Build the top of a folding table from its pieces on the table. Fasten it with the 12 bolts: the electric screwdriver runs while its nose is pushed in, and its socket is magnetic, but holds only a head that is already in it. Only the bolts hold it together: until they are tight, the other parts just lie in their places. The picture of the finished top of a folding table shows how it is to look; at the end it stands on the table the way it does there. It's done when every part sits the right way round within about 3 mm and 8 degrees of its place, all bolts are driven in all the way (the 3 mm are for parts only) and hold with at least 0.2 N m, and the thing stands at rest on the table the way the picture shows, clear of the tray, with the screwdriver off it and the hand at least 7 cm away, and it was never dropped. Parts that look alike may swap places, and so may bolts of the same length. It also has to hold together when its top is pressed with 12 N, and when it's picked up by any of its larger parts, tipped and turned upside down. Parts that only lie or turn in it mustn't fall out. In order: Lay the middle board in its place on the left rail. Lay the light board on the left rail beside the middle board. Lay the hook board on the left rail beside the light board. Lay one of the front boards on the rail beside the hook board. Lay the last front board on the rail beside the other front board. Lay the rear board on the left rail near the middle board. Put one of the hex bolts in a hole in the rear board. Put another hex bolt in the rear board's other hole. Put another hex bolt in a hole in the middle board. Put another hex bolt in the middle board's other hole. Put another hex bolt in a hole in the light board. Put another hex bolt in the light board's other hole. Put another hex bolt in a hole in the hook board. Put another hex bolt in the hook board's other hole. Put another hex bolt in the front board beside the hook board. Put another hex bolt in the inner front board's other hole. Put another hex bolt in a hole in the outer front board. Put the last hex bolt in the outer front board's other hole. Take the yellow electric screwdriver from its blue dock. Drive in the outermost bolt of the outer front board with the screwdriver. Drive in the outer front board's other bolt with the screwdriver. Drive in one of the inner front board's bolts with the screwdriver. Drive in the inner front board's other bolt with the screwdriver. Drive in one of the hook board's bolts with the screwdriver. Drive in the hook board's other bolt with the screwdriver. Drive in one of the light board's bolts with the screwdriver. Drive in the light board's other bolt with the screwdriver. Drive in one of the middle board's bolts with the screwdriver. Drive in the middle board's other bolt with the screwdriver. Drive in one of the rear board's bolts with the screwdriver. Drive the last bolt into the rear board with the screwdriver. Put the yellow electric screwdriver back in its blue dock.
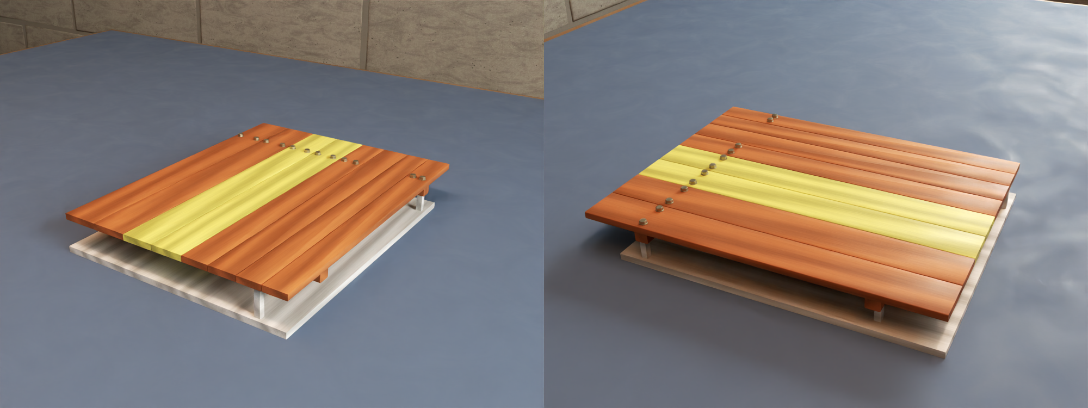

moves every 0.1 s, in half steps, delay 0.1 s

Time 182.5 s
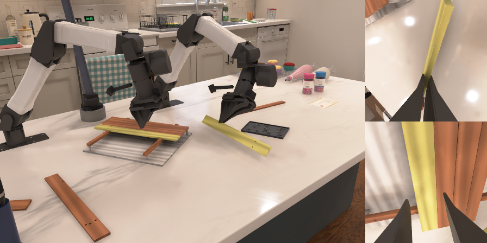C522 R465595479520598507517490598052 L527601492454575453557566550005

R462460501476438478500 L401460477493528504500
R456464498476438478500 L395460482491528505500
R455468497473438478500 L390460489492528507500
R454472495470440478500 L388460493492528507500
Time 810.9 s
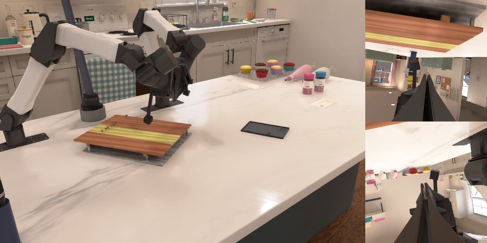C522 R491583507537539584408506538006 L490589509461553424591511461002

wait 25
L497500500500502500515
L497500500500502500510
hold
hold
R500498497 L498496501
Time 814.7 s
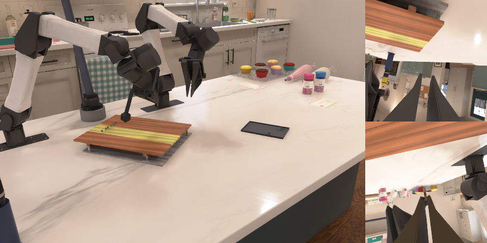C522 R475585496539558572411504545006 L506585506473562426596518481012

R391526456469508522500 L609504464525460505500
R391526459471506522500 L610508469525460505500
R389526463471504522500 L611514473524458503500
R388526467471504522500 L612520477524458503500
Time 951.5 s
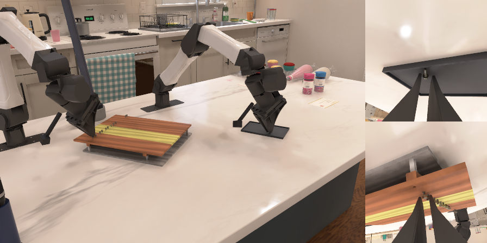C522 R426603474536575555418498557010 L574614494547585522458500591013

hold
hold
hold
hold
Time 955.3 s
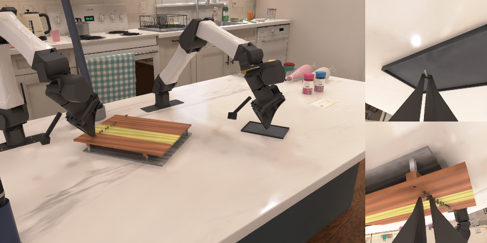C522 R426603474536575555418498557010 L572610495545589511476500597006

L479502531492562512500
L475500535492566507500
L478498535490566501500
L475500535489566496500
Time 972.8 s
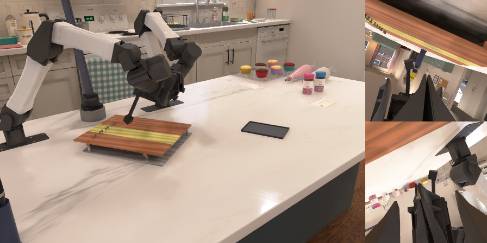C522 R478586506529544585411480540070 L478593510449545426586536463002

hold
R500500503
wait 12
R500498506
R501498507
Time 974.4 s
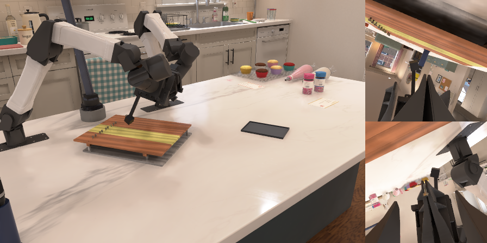C522 R478586507529544585411480540070 L478593511449545426586536463002

R502500509499500498500
R502504509
R501506510
R501504510499500498500
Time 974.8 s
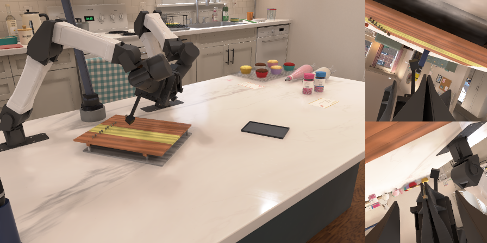C522 R478587508529544585411480540070 L478593511449545426586536463002

hold
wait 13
R500496503
R500498503500500500460
R501498502500500500460
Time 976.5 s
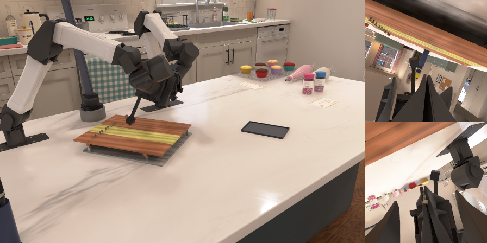C522 R478588509529544585411480540069 L478593511449545426586536463002

R501496502500500500460
R500496503500500500463
hold
hold
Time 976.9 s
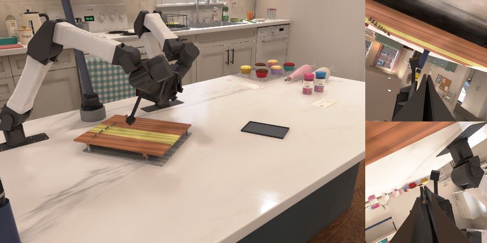C522 R478588509529544585411480540006 L478593511449545426585536463002

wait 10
L498500501500500500514
L498500501500500500510
hold
hold
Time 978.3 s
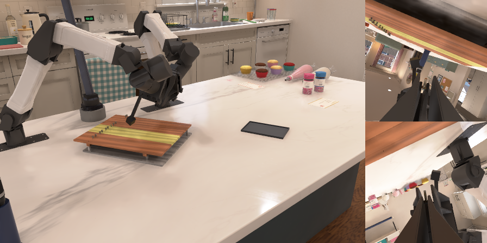C522 R478588509529544585411480540006 L478593511449545426586536463014

R498498501
R498494494500500500500 L501496504
R494488487497502500500 L508492509500498500500
R482490473494508505500 L519492510507494499500
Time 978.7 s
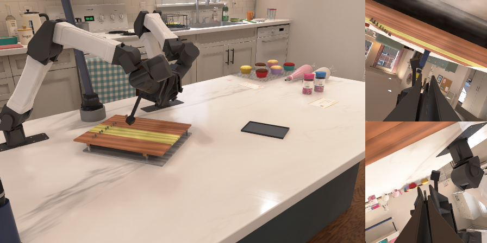C522 R478588508529544585411480541006 L478593511449545426586536463012

R470494459488516513500 L535494510516486497500
R456500448481526521500 L551494507526478496500
R445502442475536527500 L563496506534472494500
R434506438474544531500 L575498507540466492500
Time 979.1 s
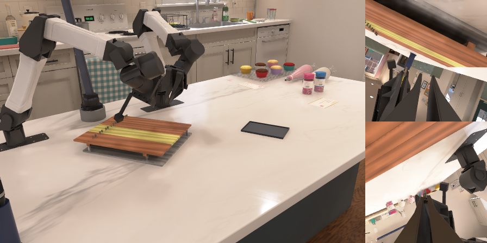C522 R472588500534555576419476554006 L485592513459555428590539478012

R427508436471548530500 L580498510545460488500
R420510434471552530500 L583494513545458485500
R416512436472554529500 L582490516544458483500
R414512437472556526500 L584488520544456483500
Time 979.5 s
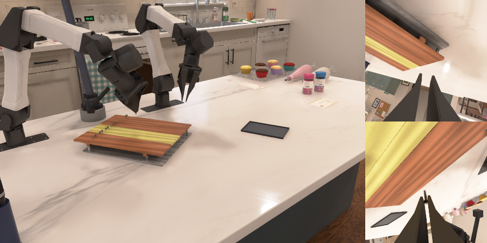C522 R456590486542578546452476585006 L503590516486580442594530518012

R411512439473558523500 L579486524542456482500
R411514442473558518500 L569484525537462481500
R412518444475560517500 L559484526531468484500
R416522448476558512500 L543486519522476489500
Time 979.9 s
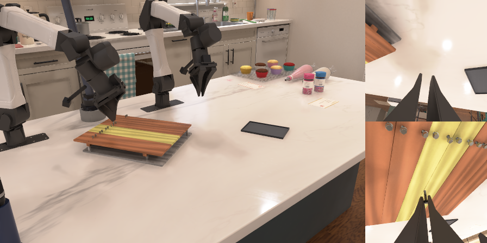C522 R440593476543588517487487598006 L515588520507592462588512545012

R421522452477554510500 L527490513515484493500
R435524464481542506500 L514494507
R454524477487530503500
R471526488493518504500
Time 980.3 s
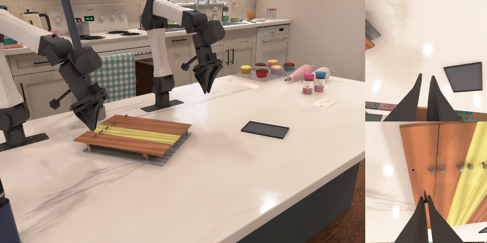C522 R427598467539591491520501598006 L520586522514595471584504554012

R484522493498508504500
R493512495 L504498502
hold
hold
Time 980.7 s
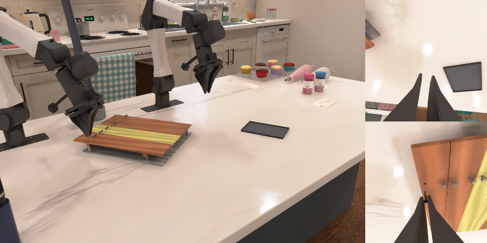C522 R424601466537592488525503597006 L520586522514594470584504554012

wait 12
R500502500
R503500503500500497500
R503502503502500496500
R500506506
R498508507
R497508505500500497500
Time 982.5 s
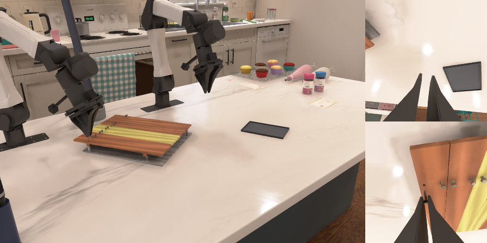C522 R424601467538592488525502597006 L520586522514594470584504554012

R498508504
R498510504501500502500
R501506502
R503504497
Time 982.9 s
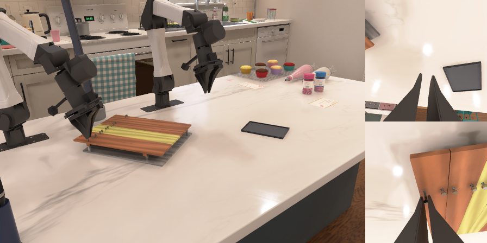C522 R423603467538592488525502597006 L520586522514594470584504554012

R505504496500500500500
R504504502
R501502504
R494502502
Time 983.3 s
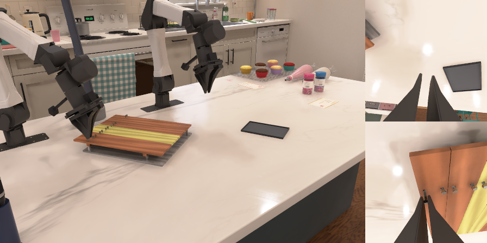C522 R424603467539591488525502597006 L520586522514594470584504554012

R491502502
R490502501
R496502498
R502504496
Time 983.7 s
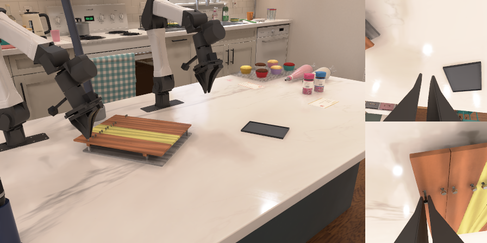C522 R423603467539591488525502597006 L520586522514594470584504554012

R503502497
R501500502500500500500
R501500504498500494500
R500500503495500488500
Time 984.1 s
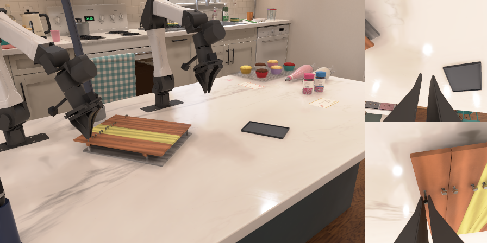C522 R424603467539591488525502597006 L520586522514594470584504554012

R498502501494500484500
R498502501494500481500
R498502501493500480500
R498504501493500480500
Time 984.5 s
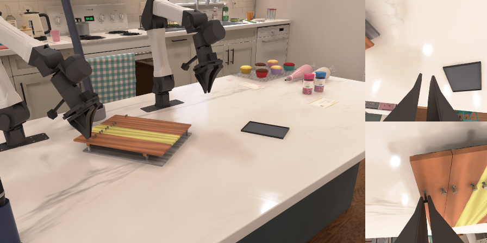C522 R424603467547587485526503597006 L520586522514594470584504554012

R497506500494500487500
R497510503496500495500
R496510501
hold
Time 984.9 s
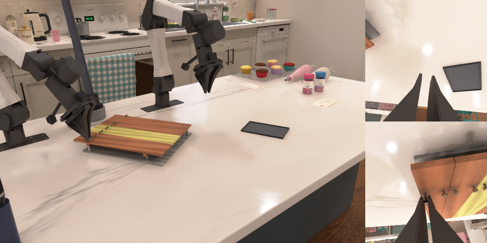C522 R424605467555581481526504596006 L520586522514594470584504554012

R496504501501500502500
hold
hold
hold
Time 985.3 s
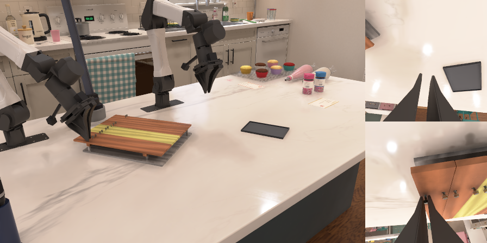C522 R423605467556581482527504596006 L520586522514594470584504554012

hold
hold
hold
hold
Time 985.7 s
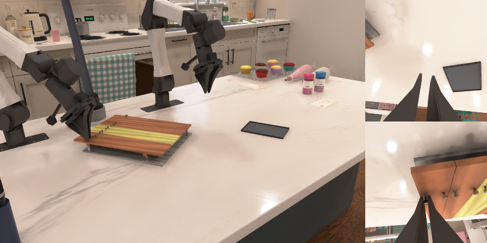C522 R424605467556581481527504596006 L520586522514594470584504554012

R500500500500500500500
R502498499499500498515
R500498497499500498504
hold
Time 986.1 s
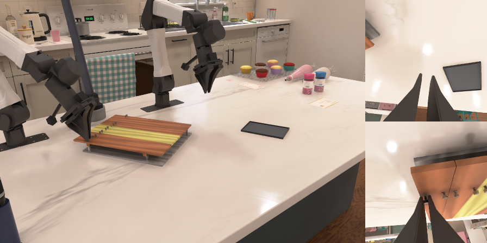C522 R424605467556581481527504596019 L520586522514594470584504554012

hold
hold
hold
hold
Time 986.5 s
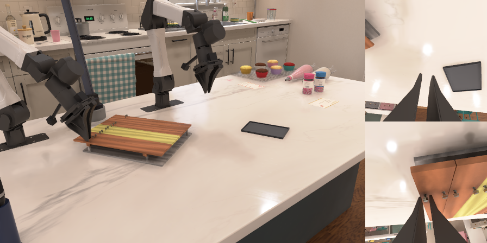C522 R424605467556581481526504596010 L520586522514594470584504554012

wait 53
R502498499
hold
hold
hold
hold
hold
hold
hold
hold
hold
hold
hold
hold
hold
hold
hold
hold
hold
hold
hold
hold
R500500500500500500500
R498502501501500502500
hold
hold
R502492499499500498500
R503480495499502496500
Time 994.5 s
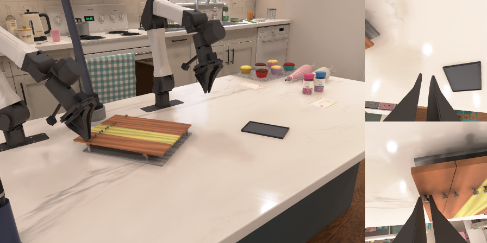C522 R423605467555581481526504596010 L520586522514594470584504554012

R513474481496506493500
R526474462497510490540
R537474439494514484540
R546474418492518478540
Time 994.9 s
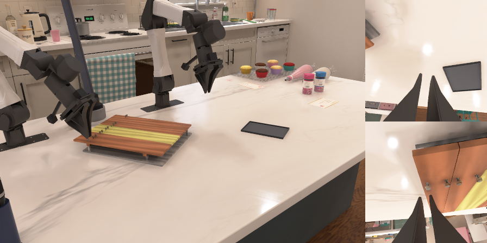C522 R426602464558579478530504595018 L520586522514594470584504554012

R547476404489522475522
R545478393488524474500
R535478388486524475500
R526476383483524475500
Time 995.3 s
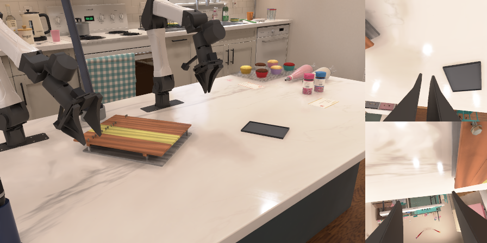C522 R434597446565567464545504589062 L520586522514594470584504554012

R517476382482522476500
R509476384483522477500
R498476381482522479500
R488472379482522479500
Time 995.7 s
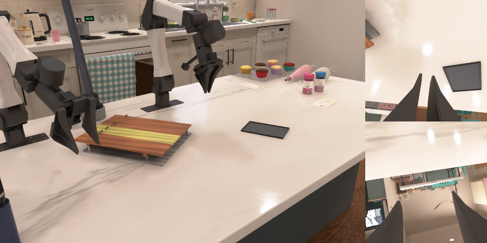C522 R437593423567552446560505580062 L520586522514594470584504554012

R478474382480522480500
R469476384479522481500
R461478391479522481500
R454476394477524483500
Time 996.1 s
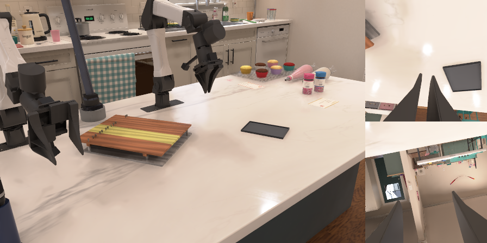C522 R433588400563535430573506568062 L520586522514594470584504554012

R445474399478524484500
R439472402478522484500
R436474410478520487500
R440478427481518490500
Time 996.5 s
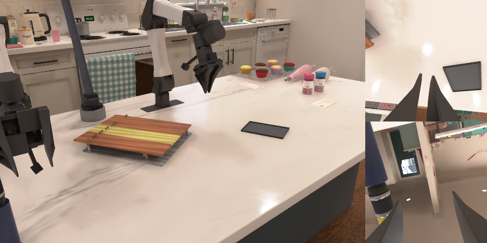C522 R423584380553517417584507554062 L520586522514594470584504554012

R453484448485514492500
R467488465489508494500
R484494482495504497500
R492496491
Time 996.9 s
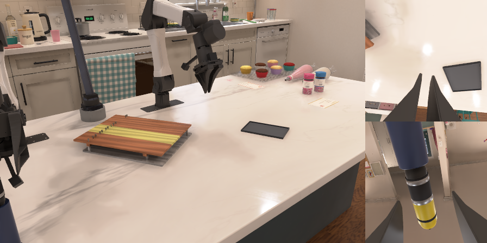C522 R413581369545506411589507545062 L520586522514594470584504554012

hold
hold
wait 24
R502498493
R504498489
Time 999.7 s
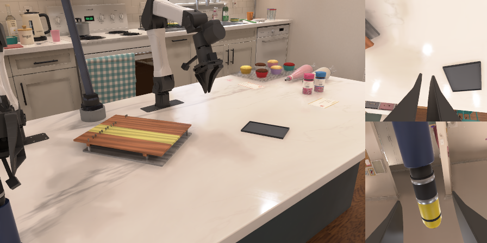C522 R412580369544505410589507544062 L520586522514594470584504554012

R504500480
R512502474502500499500
R515502466
R516502460
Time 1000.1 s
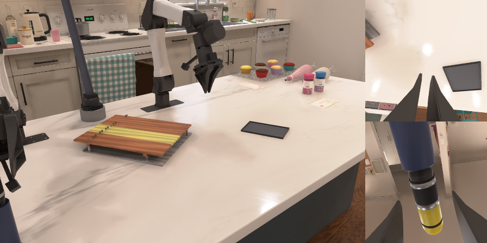C522 R414580365544505410589507544062 L520586522514594470584504554012

R514504461
R513504465
R510504475
R507502484502500499500
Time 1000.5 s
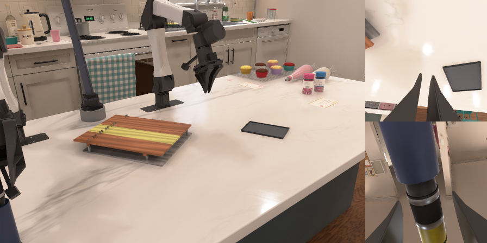C522 R417580358544505410589507544062 L520586522514594470584504554012

R505504490
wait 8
R500502497
R500498500500500500500
R501498502499500498500
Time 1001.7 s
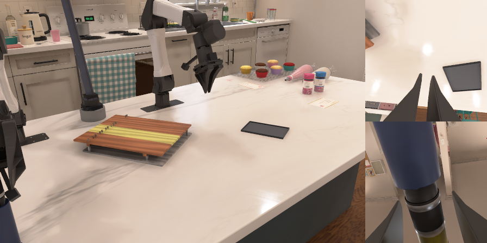C522 R418580357544504410589507544062 L520586522514594470584504554012

R497498500499500498460
R496498498500500500460
R501500502500500500460
R501500502500500500466
hold
